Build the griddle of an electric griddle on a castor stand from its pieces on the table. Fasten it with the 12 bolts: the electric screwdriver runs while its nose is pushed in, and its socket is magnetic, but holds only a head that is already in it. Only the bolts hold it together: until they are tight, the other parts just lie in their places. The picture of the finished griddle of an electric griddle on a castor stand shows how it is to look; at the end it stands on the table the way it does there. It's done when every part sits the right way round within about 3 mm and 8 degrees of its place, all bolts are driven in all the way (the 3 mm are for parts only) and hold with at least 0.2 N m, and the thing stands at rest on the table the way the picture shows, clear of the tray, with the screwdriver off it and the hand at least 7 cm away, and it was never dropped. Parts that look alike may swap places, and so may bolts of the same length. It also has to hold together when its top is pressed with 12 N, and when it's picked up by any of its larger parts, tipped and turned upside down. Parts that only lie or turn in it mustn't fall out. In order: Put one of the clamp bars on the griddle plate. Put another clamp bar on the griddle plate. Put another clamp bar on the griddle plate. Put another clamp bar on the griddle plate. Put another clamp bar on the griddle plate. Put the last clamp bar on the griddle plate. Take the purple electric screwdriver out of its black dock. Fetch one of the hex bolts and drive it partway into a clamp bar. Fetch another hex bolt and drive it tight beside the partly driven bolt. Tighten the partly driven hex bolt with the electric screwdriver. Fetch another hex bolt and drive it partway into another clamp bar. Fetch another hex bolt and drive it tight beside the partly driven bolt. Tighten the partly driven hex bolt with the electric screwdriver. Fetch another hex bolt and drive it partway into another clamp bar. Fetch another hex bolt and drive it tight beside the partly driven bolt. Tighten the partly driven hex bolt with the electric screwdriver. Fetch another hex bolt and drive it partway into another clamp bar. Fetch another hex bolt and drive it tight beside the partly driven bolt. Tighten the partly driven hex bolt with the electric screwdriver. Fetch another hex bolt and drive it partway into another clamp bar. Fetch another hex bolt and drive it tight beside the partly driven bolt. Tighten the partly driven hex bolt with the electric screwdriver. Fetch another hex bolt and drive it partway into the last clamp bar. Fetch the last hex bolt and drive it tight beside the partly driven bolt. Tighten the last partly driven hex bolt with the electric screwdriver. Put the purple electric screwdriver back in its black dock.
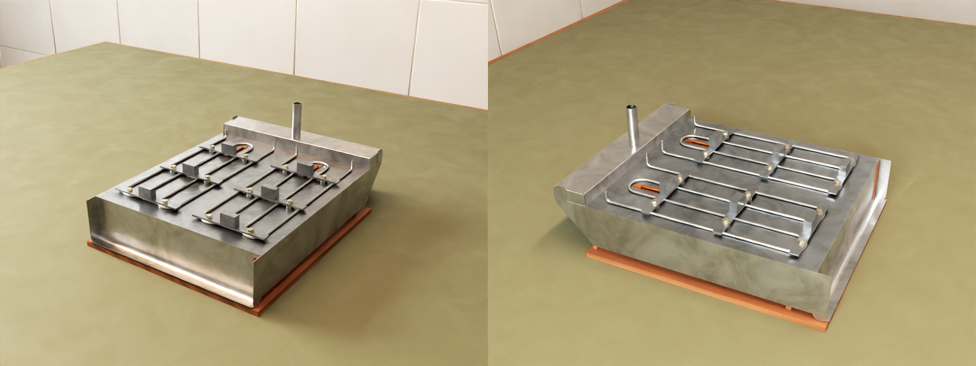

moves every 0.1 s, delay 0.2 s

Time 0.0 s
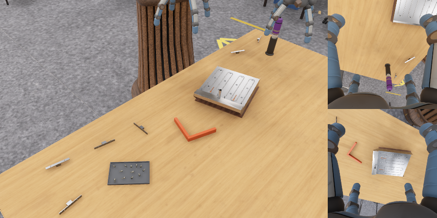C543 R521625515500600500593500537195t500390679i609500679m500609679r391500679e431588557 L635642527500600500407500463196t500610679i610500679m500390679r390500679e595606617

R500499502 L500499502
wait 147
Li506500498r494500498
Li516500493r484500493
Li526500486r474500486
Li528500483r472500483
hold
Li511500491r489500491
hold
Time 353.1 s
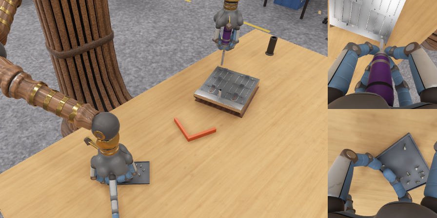C543 R459720388499600500599501514012t500484662i645500659m500516662r354500657e369613429 L573673544500600497418499443020t500521677i523500678m501481677r483500678e560617649

Rt500504501m500496501 Lt503482489
Rt500504501m500495500 Lt503482489
Rt500504501m500495500 Lt503482489
Rt500504500m500495500 Lt503482489
Rt500505500m500495500 Lt503482489
Rt500501499m500499499 Lt503482489
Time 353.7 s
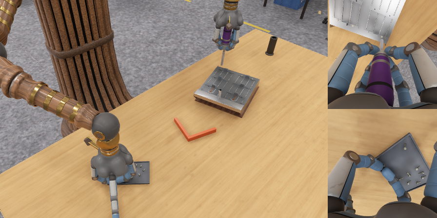C543 R459720388499600500599501514002t500489663i645500659m500511663r354500657e369614429 L573673544500600497418499443020t500521677i523500678m501481677r483500678e560617649

Rt500503498i498500501m500496497r504500504 Lt503482489
Ri495500504m500495497r507500506 Lt503482489
Ri494500505r508500506 Lt503482489
R499498501i497500502m500496498r508500506 Lt503482489
R499496500m500497498r508500506 Lt503482489
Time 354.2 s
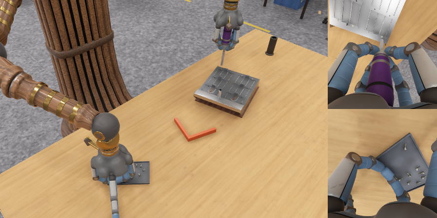C543 R459720388499600500599501514000t500492662i640500663m500508662r357500660e369614429 L573673544500600497418499443020t500521677i523500678m501481677r483500678e560617649

R499493500t500501499m500498498 Lt503482489
R499490499i504500497e502493498 Lt503482489
R499487498i506500495 Lt503482489
R499486496r500500499 Lt503482489
R499488496m500498499r499500499 Lt503482489
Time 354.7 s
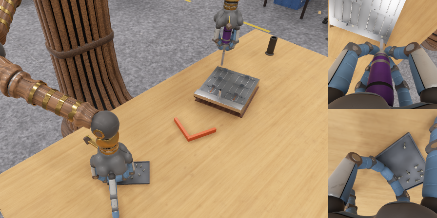C543 R459718388499600500599501514000t500492662i632500669m500507662r368500668e369612428 L573673544500600497418499443020t500521677i523500678m501481677r483500678e560617649

R499491497i506500496 Lt503482489
R499495498 Lt503482489
Rt500502499 Lt503482489
Lt503482489
Lt503482489
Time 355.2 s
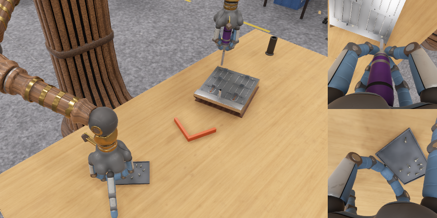C543 R459712386499600500599501514000t500492662i635500667m500507662r367500668e368609427 L573673544500600497418499443020t500521677i523500678m501481677r483500678e560617649

Lt503482489
Lt503482489
R500499502 Lt503482489
R501499504500501500500 Lt503482489
R503500508 Lt503482489
R505501515500502500500 Lt503482489
R507501520500502500500 Lt503482489
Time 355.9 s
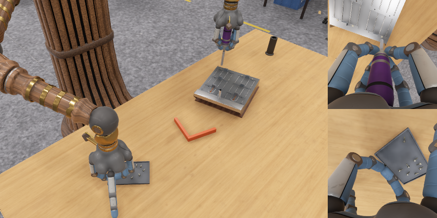C543 R459712386499600500599501513000t500492663i636500666m500507663r367500668e369609427 L573673544500600497418499443020t500521677i523500678m501481677r483500678e560617649

R509501524500502500500e505502500 Lt503482489
R510501527500503499500 Lt503482489
R510502527 Lt503482490
R509502526501502500500 Lt503482490
R509502526501503500500e510503502 Lt503482489
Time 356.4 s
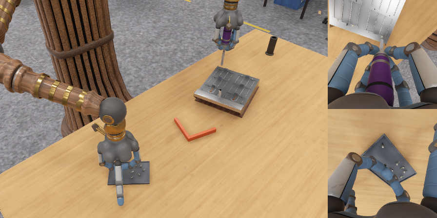C543 R465714399500600500600500508000t500492663i636500666m500507663r367500668e369611427 L574673544500600497418499443020t500521677i523500678m501481677r483500678e560618649

R509503524 Lt503482489
R507506520500501500500 Lt503482489
R505509515500502500500 Lt503482489
R503509508 Lt503482489
R501509503 Lt503482489i465502476
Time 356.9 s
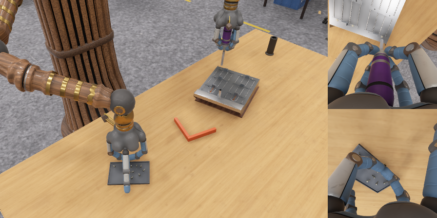C543 R469716411499600500600501505000t500492663i636500666m500507663r367500668e371613429 L573673544500600497418499443020t500521677i523500678m501481677r483500678e560617649

R499506501 Lt503482489
R498503501 Lt503482489
Lt503482489
Lt503482489
Lt503482489
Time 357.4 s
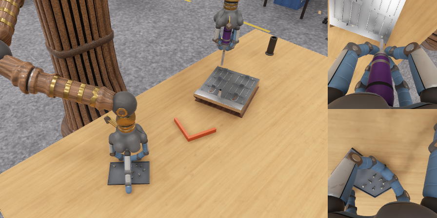C543 R470720412500600500600500504000t500492663i636500666m500507663r367500667e372616430 L574673544500600497418499443020t500521677i523500678m501481677r483500678e560617649

Lt503482489
Rt500501499i498500501 Lt503482489
Ri502500499m500499499 Lt503482489
Rt500499500i501500499m500501500 Lt503482489r517498490
R499500500i502500499 Lt503482489
Rt500498500m500502500 Lt503482489
Rt500497500m500503500 Lt503482489
Rt500496500i499500500m500505500 Lt503482489
Rt500494500i505500496m500507500r494500496 Lt503482489
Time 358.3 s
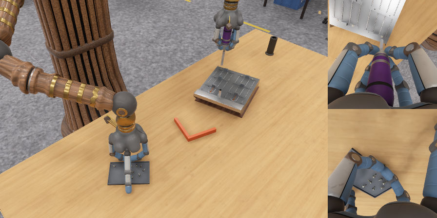C543 R470720412500600500600500504000t500491663i636500666m500508663r367500667e372616430 L574673544500600497418499443020t500521677i523500678m501481677r483500678e560617649

Rr490500493 Lt503482489
Ri508500493r488500490 Lt503482489
Ri505500495r493500494 Lt503482489
Rt500499500 Lt503482489
Ri503500498r495500496 Lt503482489
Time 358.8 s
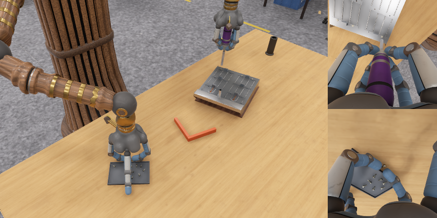C543 R470720412500600500600500504011t500484663i641500662m500515662r357500660e372616430 L574673544500600497418499443020t500521677i523500678m501481677r483500678e560617649

Lt503482489
R499498501r498500498 Lt503482489
R499495500 Lt503482489
R499492500 Lt503482489
R499488499 Lt503482489
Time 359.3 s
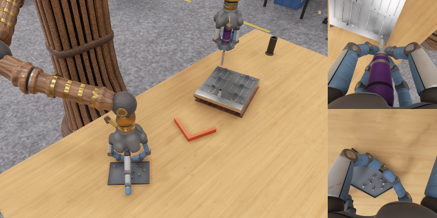C543 R470720412500600500600500504013t500484663i646500657m500516662r354500657e372616430 L574673544500600497418499443020t500521677i523500678m501481677r483500678e560617649

R499485498e502491496 Lt503482489r517499490
R499487497 Lt503482489
R500491496 Lt503482489
R500495498 Lt503482489
Lt503482489
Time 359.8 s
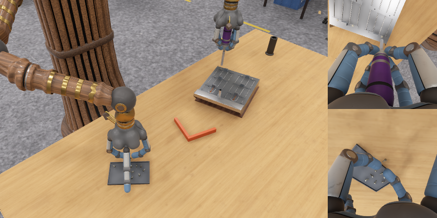C543 R470714411500600500600500504013t500484663i646500658m500516662r354500658e371612428 L573673544500600497418499443020t500521677i523500678m501481677r483500678e560617649

Lt503482489
Lt503482489
Lt503482489
Lt503482489
Lt503482489
Lt503482489
Lt503482489
Lt503482489
Lt503482489
Lt503482489
Lt503482489e505490498
Lt503482489e508480500
Lt503482489e509475500
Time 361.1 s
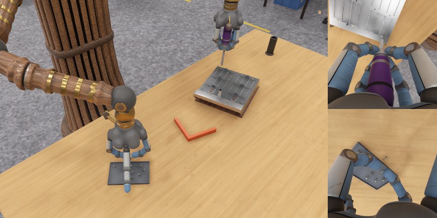C543 R470713410500600500600500504013t500484663i646500658m500516662r354500658e372612428 L573673544500600497418498443020t500521677i523500678m501481677r483500678e560617649

Lt503482489e509473500
Lt503482489e509473499
Lt503482489e507480498
Lt503482489
Lt503482489
